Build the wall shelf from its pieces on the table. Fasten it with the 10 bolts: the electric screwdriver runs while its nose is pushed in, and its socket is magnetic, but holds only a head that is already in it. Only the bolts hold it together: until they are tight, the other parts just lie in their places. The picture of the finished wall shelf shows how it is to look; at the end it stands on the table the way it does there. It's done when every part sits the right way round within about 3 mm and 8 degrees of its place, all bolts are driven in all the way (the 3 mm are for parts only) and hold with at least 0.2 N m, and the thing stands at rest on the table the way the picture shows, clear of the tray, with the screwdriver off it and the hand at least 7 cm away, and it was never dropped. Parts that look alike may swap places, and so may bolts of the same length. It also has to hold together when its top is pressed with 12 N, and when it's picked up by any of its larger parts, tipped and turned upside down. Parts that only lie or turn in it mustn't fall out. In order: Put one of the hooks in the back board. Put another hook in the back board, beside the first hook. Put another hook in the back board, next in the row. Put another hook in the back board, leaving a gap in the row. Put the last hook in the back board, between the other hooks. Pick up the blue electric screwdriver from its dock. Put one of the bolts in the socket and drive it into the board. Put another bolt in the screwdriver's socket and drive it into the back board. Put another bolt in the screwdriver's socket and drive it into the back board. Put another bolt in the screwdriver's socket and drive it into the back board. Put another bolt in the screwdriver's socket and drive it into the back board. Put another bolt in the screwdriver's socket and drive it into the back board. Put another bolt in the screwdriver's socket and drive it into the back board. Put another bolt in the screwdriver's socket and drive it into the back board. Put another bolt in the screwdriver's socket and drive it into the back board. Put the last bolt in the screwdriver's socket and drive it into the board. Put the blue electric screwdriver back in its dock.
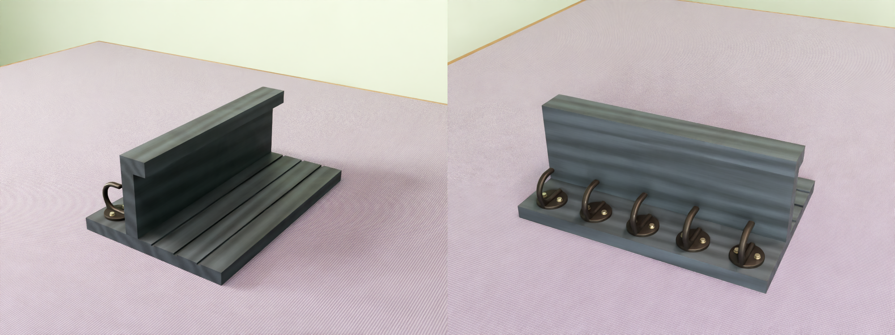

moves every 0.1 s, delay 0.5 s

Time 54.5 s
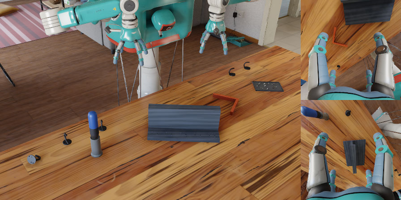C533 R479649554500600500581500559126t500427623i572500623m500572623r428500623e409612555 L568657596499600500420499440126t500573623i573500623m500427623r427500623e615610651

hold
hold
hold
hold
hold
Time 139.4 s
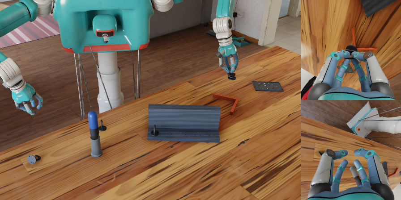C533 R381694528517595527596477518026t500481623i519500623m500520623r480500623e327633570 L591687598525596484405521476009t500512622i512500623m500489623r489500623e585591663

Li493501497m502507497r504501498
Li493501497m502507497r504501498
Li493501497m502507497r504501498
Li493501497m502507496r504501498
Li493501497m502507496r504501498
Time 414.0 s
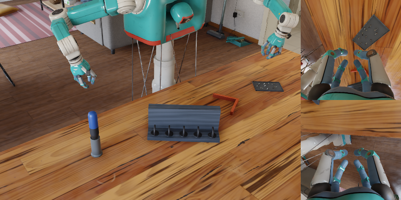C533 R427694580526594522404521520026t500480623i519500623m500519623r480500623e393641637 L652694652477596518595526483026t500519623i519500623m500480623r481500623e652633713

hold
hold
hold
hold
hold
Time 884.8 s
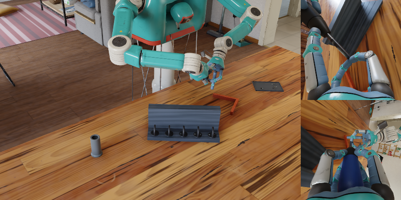C533 R557683577536562570587451499028t500480623i520500622m500521623r478500622e468645560 L569704600463562431411499546000t500505611i586500616m500494611r413500616e634657692

Ri459502465m501458465r540503468
Ri459502465m501458465r540503467 L499499500t500499499m500501499
Ri459502465m501458465r540503467 Lt500499500m500501500
Ri459502465m501458465r540503468 Lt500502500m500499500
Ri459502465m501458465r540503468 Lt500503500m500497500
Ri459502465m501458465r540503468 Lt500505500m500495500
Ri459502465m501458465r540503467 Lt500504500m500495500
Ri459502465m501458465r540503467 Lt500504500
Ri459502465m501458465r540503467 Li503500498r497500498
Ri459502465m501458465r540503467 Li507500495r494500496
Ri459502465m501458465r540503467 Li508500494r493500495
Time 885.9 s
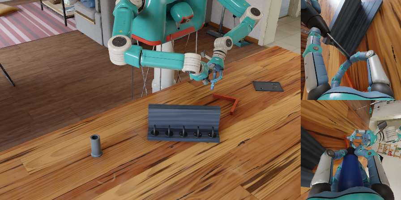C533 R557683577536562570587451499028t500480623i520500622m500521623r478500622e468645560 L569705600463562431411499546001t500507611i586500616m500493611r413500616e634657691

R497495498i459502465m501458465r540503467 Li507500495r494500495
R493491491i459502465m501458465r540503467 Li505500496r496500496
R489489483i459502465m501458465r540503467
R487489478i459502465m501458465r540503467 Lr498500498
R487491475497498499500i459502465m501458465r540503467 L502496504i502500498
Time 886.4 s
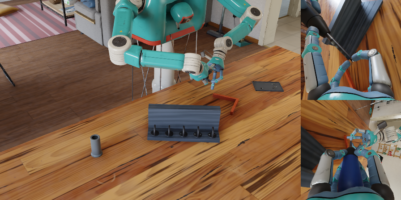C533 R557683577536562570587451499028t500480623i520500622m500521623r478500622e468645560 L569705600463562431411499546010t500512611i590500614m500489611r410500613e634657691

R486492472491494496500i459502465m501458465r540503467 L506492510501499500500r499500500
R486491473483488493500i459502465m501458465r540503467 L512492514505494505500
R487486476476481491500i459502465m501458465r540503467 L519497514512485514500e510497516
R489482478472476491500i459502465m501458465r540503468 L524501513517478521500t500499500i502500499m500501499
R490481477472473492500i459502465m501458465r540503468 L526503512520473524500t500494496i499500500m500510493r502500502
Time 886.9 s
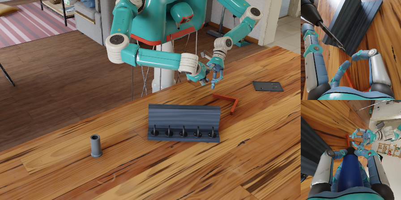C533 R552679569535562570587451500028t500480623i520500622m500521623r478500622e466643560 L569705600463562431411499546010t500512611i594500610m500489611r405500609e634657691

R490482477473471494500i459502465m501458464r540503467 L527505511521470525500t500488491i497500502m500518485r504500503
R490482477473470496500i459502465m501457464r540503467e502478497 L529506511521469524500t500485487i495500504m500522479r506500505
R490482478475469498500i459502465m501458465r540503468 L529505513521469523500t500489492i495500504m500515488r505500504
R490481478476468501500i459502465m501458465r540503467 L530505514520468522500t500492495i495500504m500513490r505500504
R491485479478469503500i459502465m501458465r540503467 L529505513519467521500t500494497i494500504m500511492r505500504
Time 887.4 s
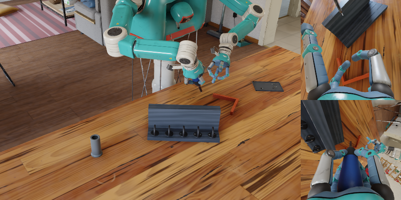C533 R545674554526582551572448547028t500480623i520500622m500521623r478500622e465635558 L579704606465567435406470519009t500511610i595500610m500489610r404500609e638656699

R492490480481472504500i459502465m501458465r540503468 L529504512519466520500t500504504i507500495m500495504r494500495
R493504484486478504500i459502465m501458465r540503467 L528504511519465519500r494500495
R495523491492487503500i459502465m501458465r540503467 L528504511518464518500r493500494
R498536498497494502500i459502465m501458465r540503467 L528505512518463517500m500497502r497500497
R499539502i459502465m501458465r540503467 L528505511517462516500r497500497e502501505
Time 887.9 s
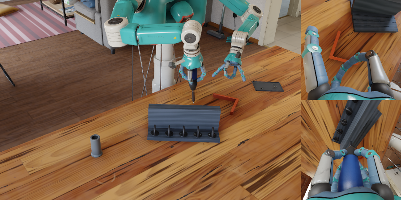C533 R539666540508598517526482595028t500480623i520500622m500521623r478500622e467624556 L595708613470577444438439450000t500505607i589500614m500496607r411500614e639660708

R499536504i459502465m501458465r540503467e498515502 L528505511516462515500r497500497
R498531506i459502465m501458465r540503467 L528504511516462514500
R499521507i459502465m501458465r540503467 L522502509513469511500r497500497
R499509504i459502465m501458465r540503467 L510500505506484506500i502500498r497500497
Ri459502465m501458465r540503467 L502499502
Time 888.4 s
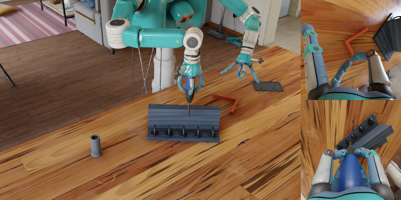C533 R537678534500600500498500600028t500480623i520500622m500521623r479500622e468626556 L611711619476586454510455411004t500509611i595500610m500492611r407500611e639663714

Ri459502465m501458465r540503467
Ri459502465m501458465r540503467 L499498501500500499500
Ri459502465m501458465r540503467
Ri459502465m501458465r540503467 Lr495500495
Ri459502465m501458465r540503467
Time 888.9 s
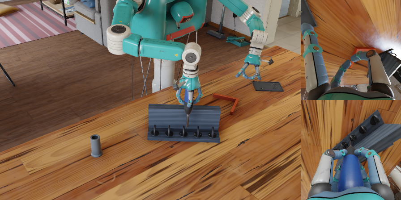C533 R537691536500600500498500600028t500480623i520500622m500521623r479500622e468632557 L622714623480590462560480422004t500509611i595500610m500491611r408500612e639663715

Ri459502465m501458465r540503467 Lr497500497
Ri459502465m501458465r540503467 Lr497500497
R499500502i459502465m501458465r540503467 L504499502502494502500
R498507503i459502465m501458465r540503467 L515502507508478506500
R497510504i459502465m501458465r540503467 L524505512513465510500
Ri459502465m501458465r540503467 L528505513514460511500
Ri459502465m501458465r540503467 L529504512514458509500
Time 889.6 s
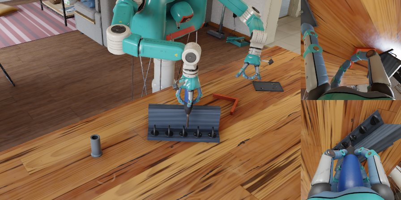C533 R537691536500600500498500600028t500480623i520500622m500521623r479500622e467632557 L622714623481590462560480422004t500509611i595500610m500491611r407500611e639663715

R500497501i459502465m501458465r540503467 L529505512513458508500
Ri459502465m501458465r540503467 L528506511512458507500
Ri459502465m501458465r540503467 L528506511512457505500
Ri459502465m501458465r540503467 L527505511511458504500
Ri459502465m501458465r540503467 L527505511510457503500
